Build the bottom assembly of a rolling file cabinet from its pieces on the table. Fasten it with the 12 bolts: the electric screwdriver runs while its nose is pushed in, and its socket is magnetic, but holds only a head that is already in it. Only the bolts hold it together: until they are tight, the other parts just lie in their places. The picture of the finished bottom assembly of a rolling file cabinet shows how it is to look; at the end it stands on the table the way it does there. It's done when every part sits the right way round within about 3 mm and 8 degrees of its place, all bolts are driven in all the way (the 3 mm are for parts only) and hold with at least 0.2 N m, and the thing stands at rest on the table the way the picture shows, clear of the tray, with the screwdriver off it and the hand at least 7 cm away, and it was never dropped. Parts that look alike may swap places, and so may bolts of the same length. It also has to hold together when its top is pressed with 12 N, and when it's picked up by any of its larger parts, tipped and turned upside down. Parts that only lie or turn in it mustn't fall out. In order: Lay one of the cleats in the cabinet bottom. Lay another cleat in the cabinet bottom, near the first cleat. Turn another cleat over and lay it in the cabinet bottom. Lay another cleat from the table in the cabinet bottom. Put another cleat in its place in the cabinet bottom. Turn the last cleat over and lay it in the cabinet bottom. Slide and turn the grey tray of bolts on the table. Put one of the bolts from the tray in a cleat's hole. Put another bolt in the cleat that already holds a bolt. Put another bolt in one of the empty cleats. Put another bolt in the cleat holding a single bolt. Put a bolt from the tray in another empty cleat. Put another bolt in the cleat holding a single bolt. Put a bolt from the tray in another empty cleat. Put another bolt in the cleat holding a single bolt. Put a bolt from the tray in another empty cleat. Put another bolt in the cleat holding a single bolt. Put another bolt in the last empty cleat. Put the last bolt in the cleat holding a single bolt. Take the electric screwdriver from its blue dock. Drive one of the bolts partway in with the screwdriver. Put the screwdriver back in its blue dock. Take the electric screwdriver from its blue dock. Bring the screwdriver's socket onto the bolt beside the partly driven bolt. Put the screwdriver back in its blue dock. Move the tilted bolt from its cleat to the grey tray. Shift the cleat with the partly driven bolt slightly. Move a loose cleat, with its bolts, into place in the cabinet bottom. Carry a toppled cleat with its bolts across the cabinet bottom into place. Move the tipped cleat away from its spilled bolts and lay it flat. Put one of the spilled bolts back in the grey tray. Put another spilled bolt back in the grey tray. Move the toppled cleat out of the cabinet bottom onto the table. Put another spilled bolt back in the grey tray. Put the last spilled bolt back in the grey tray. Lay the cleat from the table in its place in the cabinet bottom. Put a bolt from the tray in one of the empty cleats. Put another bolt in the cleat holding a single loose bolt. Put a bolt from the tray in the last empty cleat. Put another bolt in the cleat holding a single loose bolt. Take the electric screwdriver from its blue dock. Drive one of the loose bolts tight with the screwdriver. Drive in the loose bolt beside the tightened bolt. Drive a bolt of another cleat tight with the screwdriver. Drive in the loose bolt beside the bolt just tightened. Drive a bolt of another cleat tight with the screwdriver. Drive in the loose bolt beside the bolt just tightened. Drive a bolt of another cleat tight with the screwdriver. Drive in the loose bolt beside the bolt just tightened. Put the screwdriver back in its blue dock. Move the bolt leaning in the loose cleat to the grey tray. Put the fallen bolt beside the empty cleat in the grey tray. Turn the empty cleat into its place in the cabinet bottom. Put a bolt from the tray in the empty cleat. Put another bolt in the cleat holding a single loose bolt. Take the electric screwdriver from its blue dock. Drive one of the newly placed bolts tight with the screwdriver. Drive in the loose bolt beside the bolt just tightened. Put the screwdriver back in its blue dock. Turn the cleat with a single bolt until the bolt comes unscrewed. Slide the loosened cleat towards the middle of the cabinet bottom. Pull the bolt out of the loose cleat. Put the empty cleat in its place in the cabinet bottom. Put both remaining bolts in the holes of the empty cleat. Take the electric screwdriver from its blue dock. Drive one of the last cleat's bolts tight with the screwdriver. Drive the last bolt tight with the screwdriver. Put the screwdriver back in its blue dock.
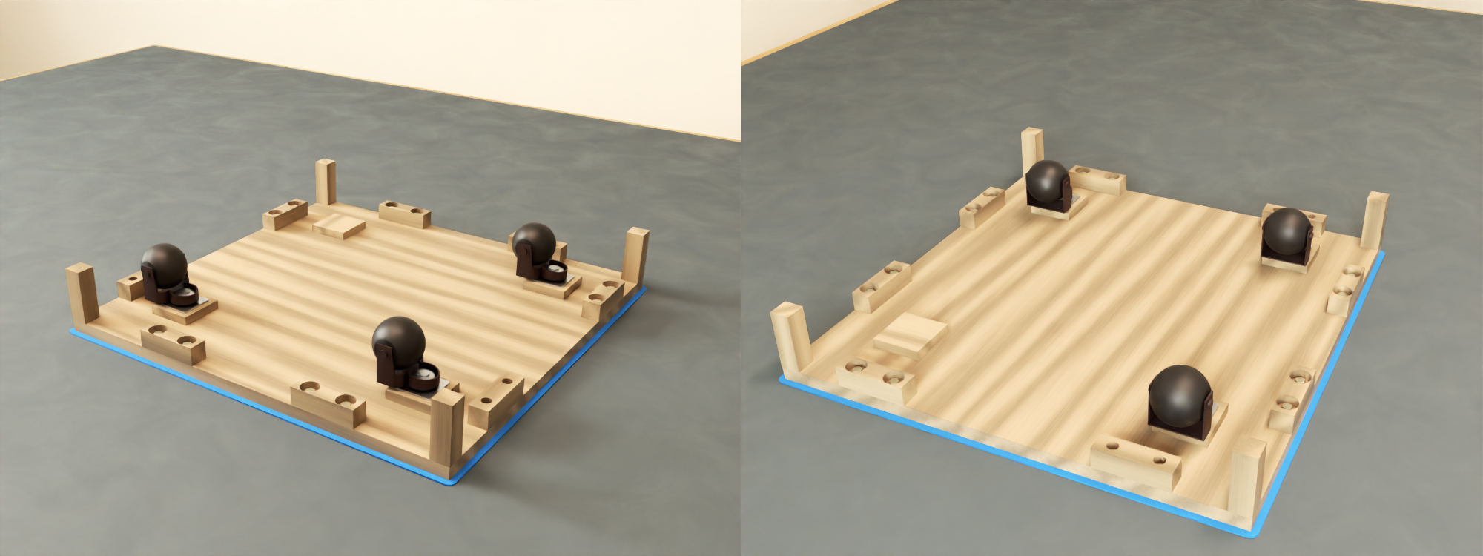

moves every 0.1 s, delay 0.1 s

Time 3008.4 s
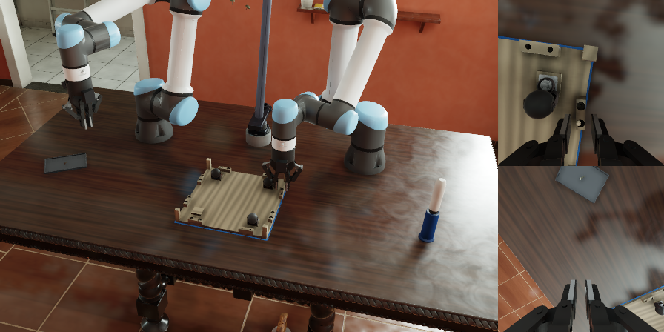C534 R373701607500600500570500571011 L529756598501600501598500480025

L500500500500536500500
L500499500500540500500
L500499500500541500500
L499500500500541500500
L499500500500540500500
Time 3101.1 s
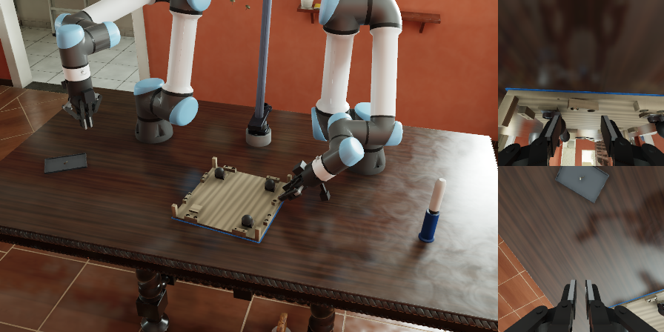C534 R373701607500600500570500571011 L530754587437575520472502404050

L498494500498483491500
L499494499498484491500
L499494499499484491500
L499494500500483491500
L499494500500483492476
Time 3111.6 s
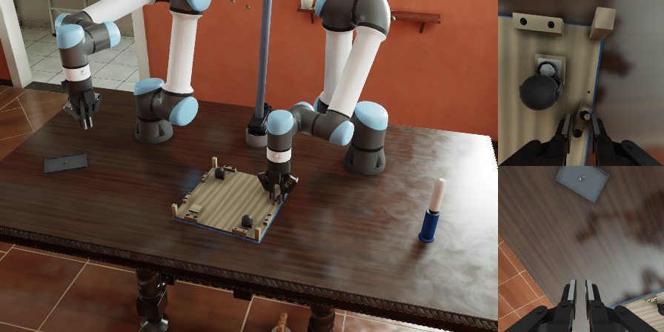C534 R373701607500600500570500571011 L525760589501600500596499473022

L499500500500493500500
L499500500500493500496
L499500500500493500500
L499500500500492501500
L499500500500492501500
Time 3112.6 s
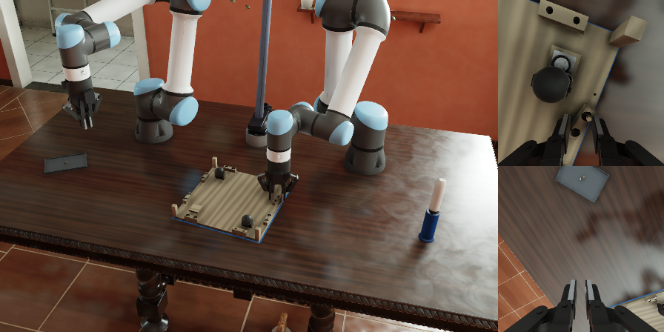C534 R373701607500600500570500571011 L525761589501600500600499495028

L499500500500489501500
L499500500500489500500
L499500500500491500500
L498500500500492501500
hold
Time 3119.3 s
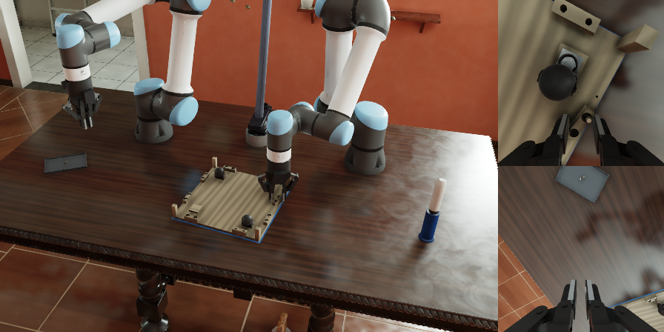C534 R373701607500600500570500571011 L525761589501600501600499504030

hold
hold
hold
hold
hold
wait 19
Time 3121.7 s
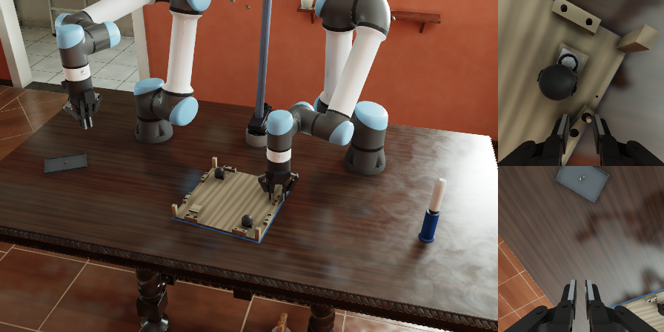C534 R373701607500600500570500571011 L525760589501600501600499505030

hold
hold
hold
hold
hold
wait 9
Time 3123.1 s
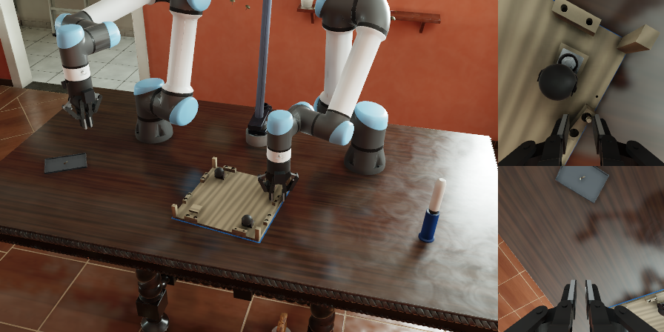C534 R373701607500600500570500571011 L525760589501600501600499505029

hold
hold
hold
hold
hold
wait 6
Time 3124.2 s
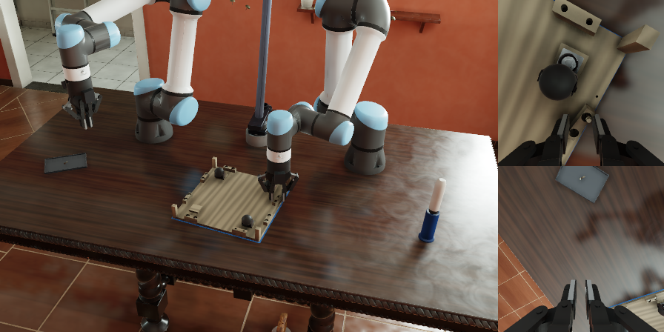C534 R373701607500600500570500571011 L525760589501600501600499505029

hold
hold
hold
hold
hold
L498500500
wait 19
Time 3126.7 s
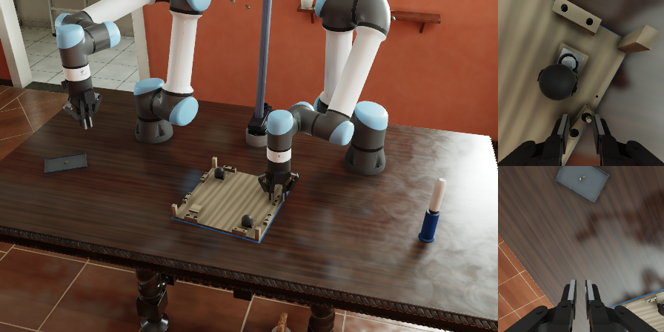C534 R373701607500600500570500571011 L525760589501600501600499505029

hold
hold
hold
hold
hold
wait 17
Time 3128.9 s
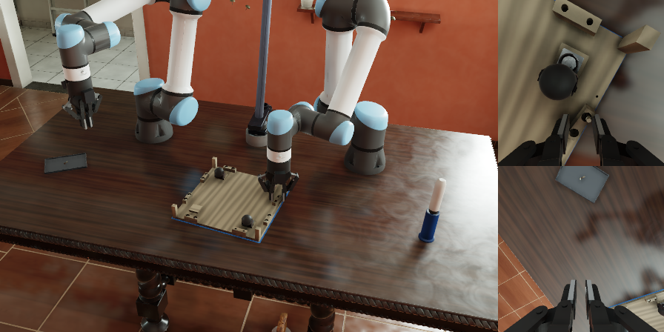C534 R373701607500600500570500571011 L525760589501600501600499505029

hold
hold
hold
hold
hold
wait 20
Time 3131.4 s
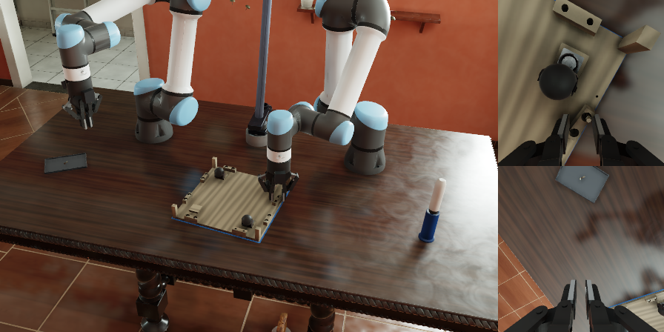C534 R373701607500600500570500571011 L525760589501600501600499506029

hold
hold
hold
hold
hold
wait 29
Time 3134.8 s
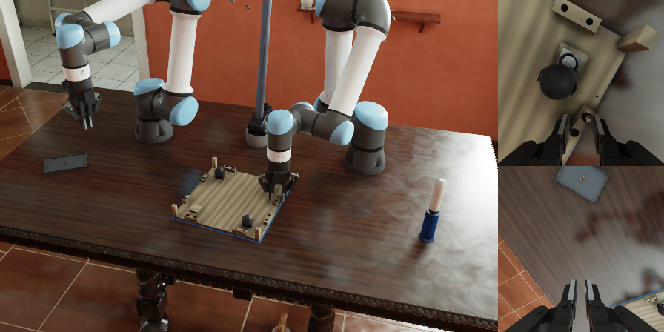C534 R373701607500600500570500571011 L525760589501600500600499505029

hold
hold
hold
hold
hold
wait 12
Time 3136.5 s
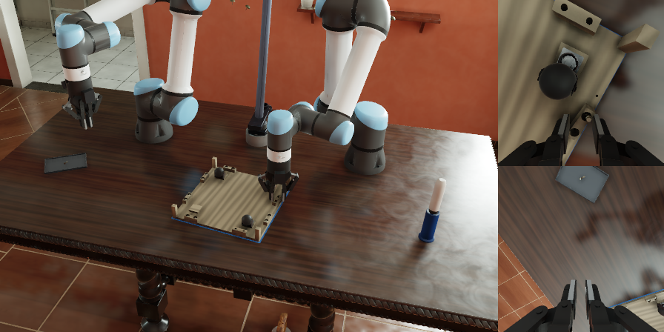C534 R373701607500600500570500571011 L525760589501600500600499505028

hold
hold
hold
hold
hold
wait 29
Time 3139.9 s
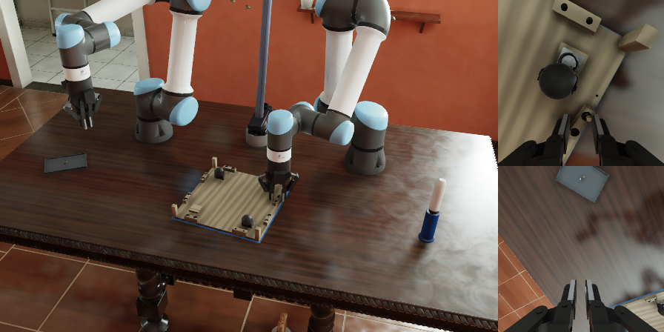C534 R373701607500600500570500571011 L525760589501600500600499505028

hold
hold
hold
hold
hold
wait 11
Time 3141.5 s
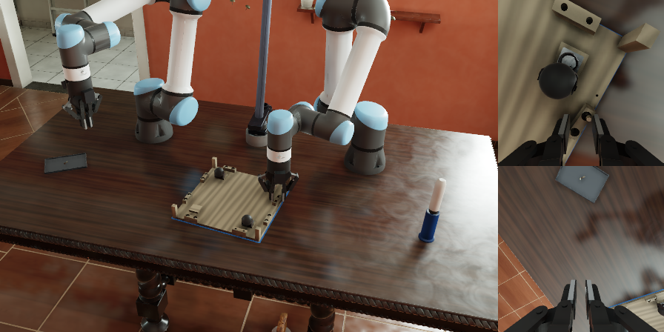C534 R373701607500600500570500571011 L525760589501600500600499505028

hold
hold
hold
hold
hold
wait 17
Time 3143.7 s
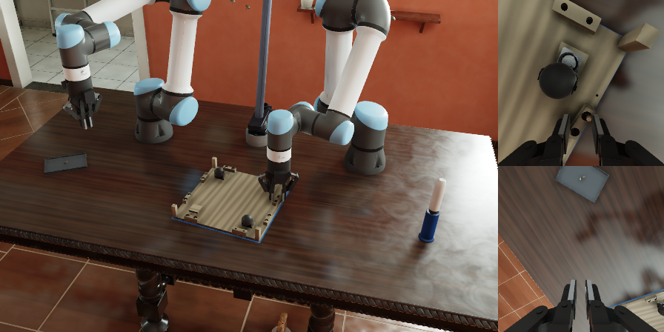C534 R373701607500600500570500571011 L525760588501600500600499505028

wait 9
L499501500500497500500
L499501500500496500500
L499501500500495500500
hold
L499501501500494500500
hold
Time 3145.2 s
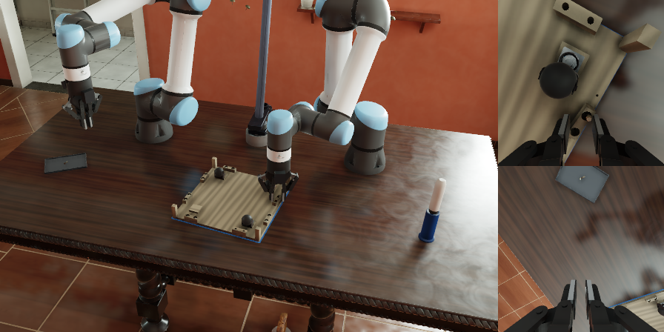C534 R373701607500600500570500571011 L525760588501600500600499506028

L499501500500494501500
L499501500500493501500
hold
L498501500500493500500
hold
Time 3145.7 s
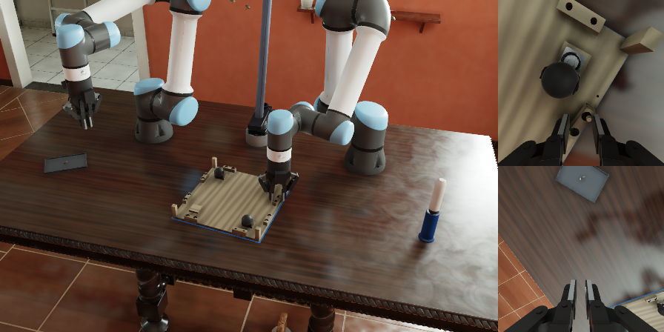C534 R373701607500600500570500571011 L525760589501600500600499509029

L499501500500493501500
L499501499500493501500
L499501499500492500500
L499501499500492500500
hold
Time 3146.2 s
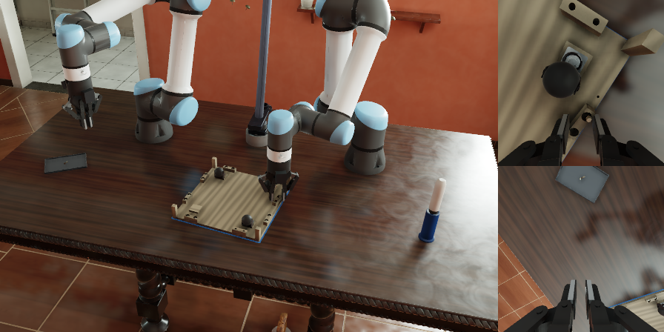C534 R373701607500600500570500571011 L525760589501600500599499513030

hold
L499501499500493500500
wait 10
L498500499
hold
L499500499
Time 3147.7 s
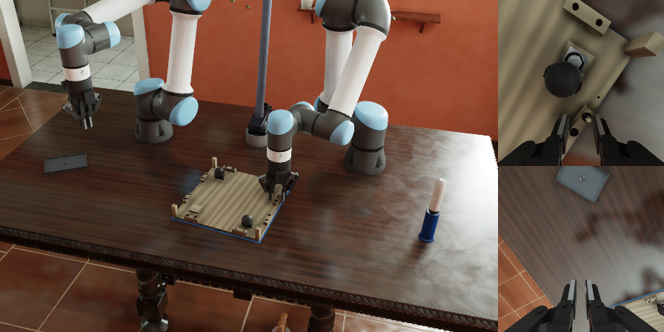C534 R373701607500600500570500571011 L525760589501600500599499514030

L499500499500494501500
hold
hold
hold
L499500499499493500500
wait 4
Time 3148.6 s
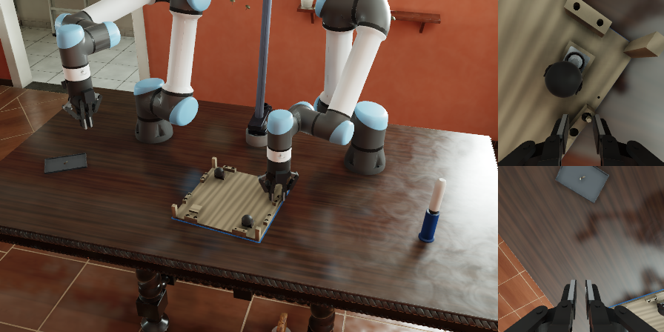C534 R373701607500600500570500571011 L525760589501600500599499515030

hold
hold
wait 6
L499500499500494501500
hold
hold
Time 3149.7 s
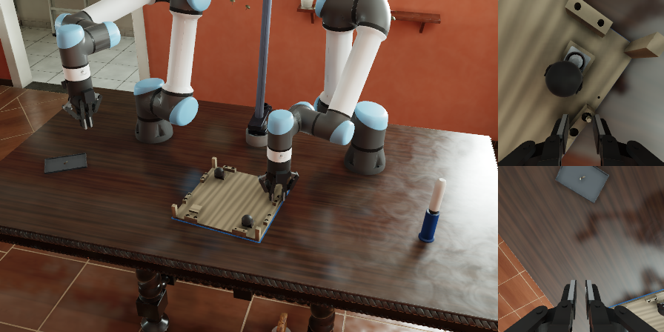C534 R373701607500600500570500571011 L525760589501600501599499516030

hold
hold
hold
L499500499500494500500
hold
hold
hold
L499500499500494500500
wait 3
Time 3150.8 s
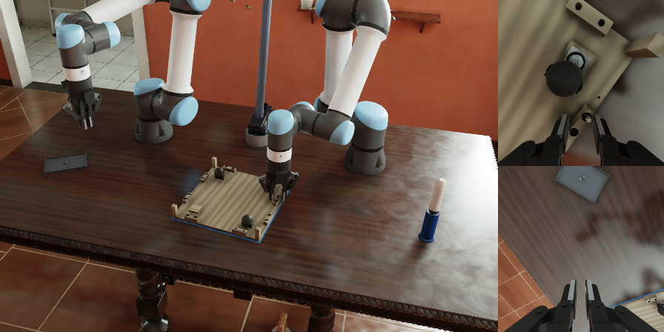C534 R373701607500600500570500571011 L525760589501600501599499517030

hold
L499500499500494500500
hold
hold
hold
hold
L499500499500494500500
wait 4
L499501499500494500500
hold
L498501499
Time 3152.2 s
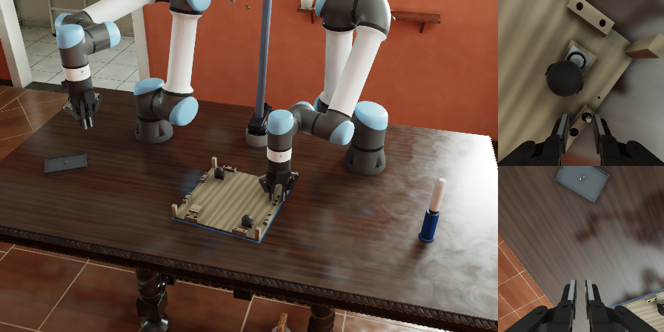C534 R373701607500600500570500571011 L525760589501600501598499518030

hold
hold
L499501499500494501500
hold
hold
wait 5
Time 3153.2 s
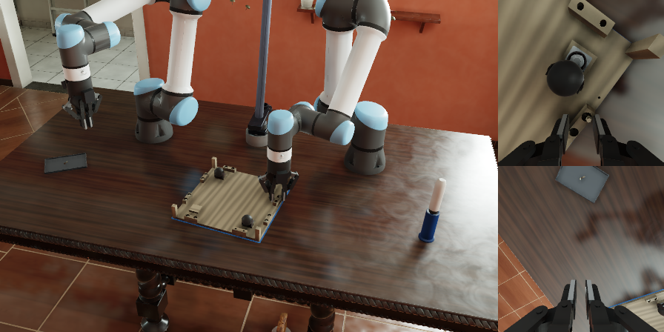C534 R373701607500600500570500571011 L525760589501600501598499518030

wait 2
L499501499499494500500
hold
L499500499
L499500499500493501500
hold
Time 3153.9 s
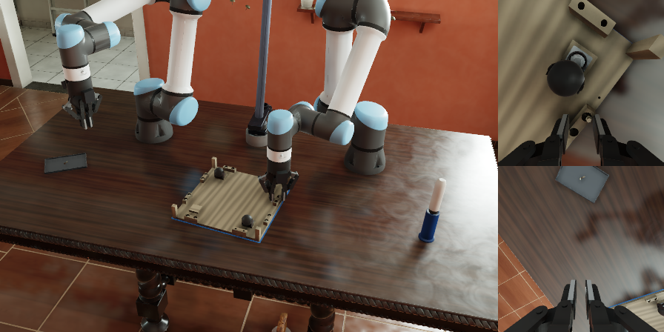C534 R373701607500600500570500571011 L525760589501600501598499519030

hold
hold
L499500499500493500500
hold
L499500499500492500500
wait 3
L499501499500492500500
hold
hold
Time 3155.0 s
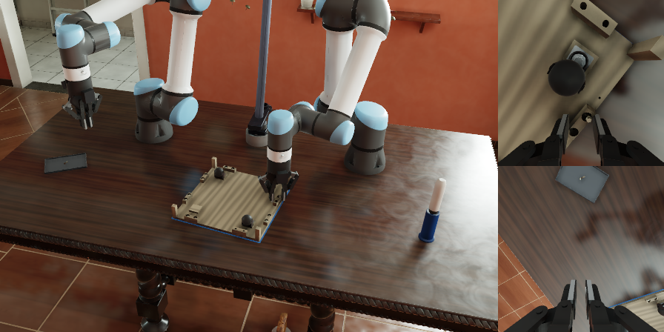C534 R373701607500600500570500571011 L525760589501600501598499521030

hold
L499501499500492500500
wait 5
L499501499500492500500
hold
hold
hold
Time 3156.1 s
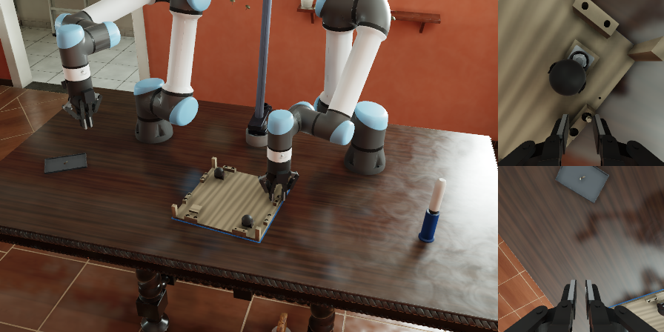C534 R373701607500600500570500571011 L525760589501600501598499522030

hold
hold
L500500499
L500501499500492500500
hold
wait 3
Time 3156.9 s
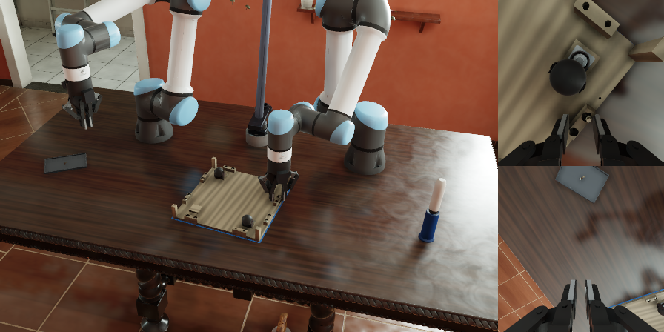C534 R373701607500600500570500571011 L525760589501600501597499523030

hold
L499500499500492500500
hold
hold
hold
hold
hold
hold
L499501499
L499501499500492500500
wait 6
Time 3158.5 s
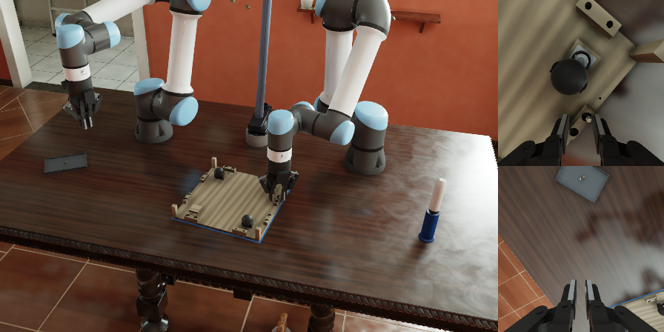C534 R373701607500600500570500571011 L525760589501600501597499525030

hold
hold
hold
L499501499499492500500
hold
hold
L500500499
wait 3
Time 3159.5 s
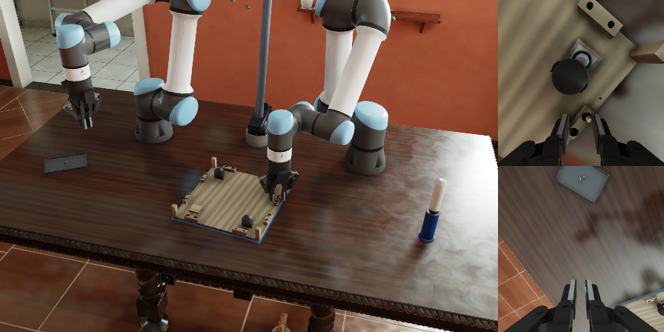C534 R373701607500600500570500571011 L525760589501600500597499526030

hold
hold
L500500499500493500500
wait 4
L500501499500493500500
hold
hold
hold
L499501499499492500500
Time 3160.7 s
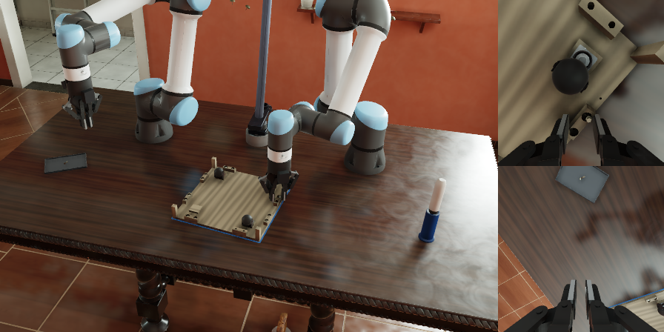C534 R373701607500600500570500571011 L525760589501600501596499527030

hold
hold
hold
hold
L500501499
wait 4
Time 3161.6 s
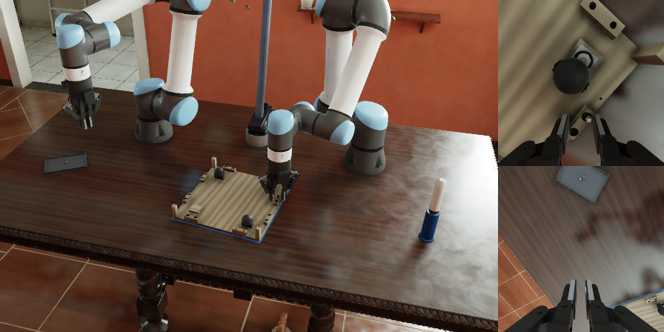C534 R373701607500600500570500571011 L525760589501600500596499528030

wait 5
L500500499
L500500499500493500500
hold
hold
hold
L499501499
L499501499499493500500
hold
L500501499500492500500
hold
hold
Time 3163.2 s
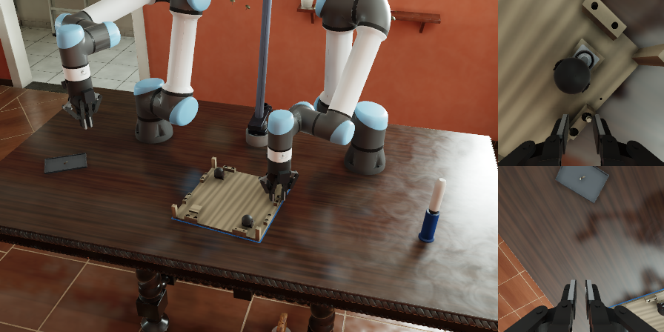C534 R373701607500600500570500571011 L526760588501600501596499530030

hold
L500501499500492500500
hold
hold
L500501499499492500500
hold
hold
L500501499500492500500
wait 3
L500501499499492500500
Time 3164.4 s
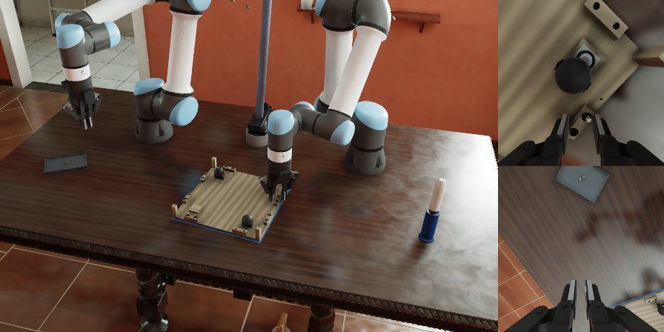C534 R373701607500600500570500571011 L526760588501600500595499531030

hold
hold
L500501499500492500500
hold
hold
hold
L500501499499492500500
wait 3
